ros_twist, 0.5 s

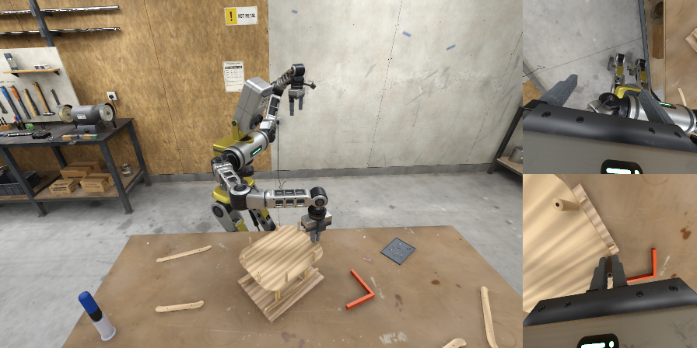R 554 -279 188, 1 0 -100, 63 78 1, 10. L 226 256 537, 0 -1 -100, 0 -100 1, 110. Base. Camera 765 -1018 944, -45 73 -51, 86 51 -4

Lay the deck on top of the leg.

right_twist: {linear: {x: 0.001, y: 0.001, z: -0.004}, angular: {x: 0.00, y: 0.01, z: -0.01}}
right_gripper: {position: 0.000}
left_twist: {linear: {x: 0.000, y: 0.000, z: 0.000}, angular: {x: 0.00, y: 0.00, z: 0.00}}
left_gripper: {position: 0.110}
cmd_vel: {linear: {x: 0.000, y: 0.000}, angular: {z: 0.000}}
